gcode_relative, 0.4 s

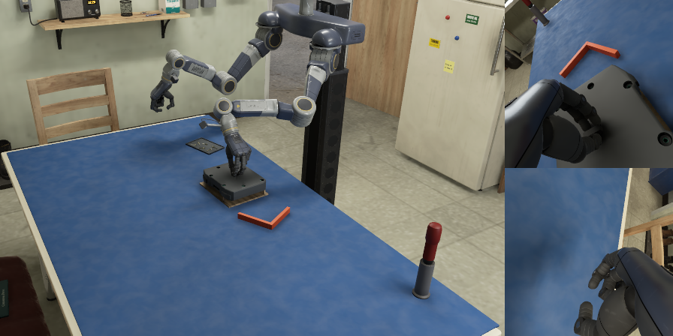R 624 -195 887, -29 -3 -96, 91 -32 -26, 9, tips 18 30 106, 18 64 108, 7 43 74, -10 40 66, -21 39 59. L 592 375 835, 6 5 -100, 8 -100 -4, 8, tips 15 -35 124, 25 -58 126, 6 -58 126, -10 -43 56, -22 -42 51. Base. Camera 1442 1871 1728, -47 -76 -45, -86 52 2

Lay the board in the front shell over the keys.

T1 G91 G1 X0.0 Y0.0 Z0.0 A0.0 B0.0 C0.0 S9.7
T2 G91 G1 X0.0 Y0.0 Z0.0 A0.0 B0.0 C0.0 S26.4
T2 M100 (thumb) 0.5 8.2 -0.3
T2 M100 (index) -0.8 -6.7 -0.1
T2 M100 (middle) 0.0 -5.7 -0.1
T2 M100 (ring) 0.2 1.5 5.9
T2 M100 (little) 0.1 1.7 6.0
